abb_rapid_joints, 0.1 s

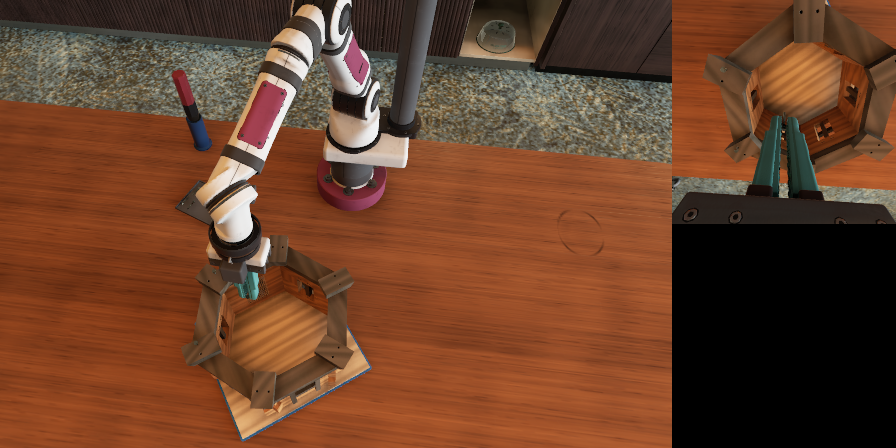R joints 17 23 89 -21 74 -35, 416 -131 235, 8 -3 -100, 4 100 -3, 6. Camera 707 46 936, -53 -6 -85, -12 99 0
MoveAbsJ [17.2,23.0,89.1,-21.3,74.2,-35.4], vmax, fine, tool0;
g_MoveTo 6.0;

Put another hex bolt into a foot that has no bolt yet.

MoveAbsJ [13.6,24.2,87.8,-14.9,63.5,-30.9], vmax, fine, tool0;
g_MoveTo 0.0;
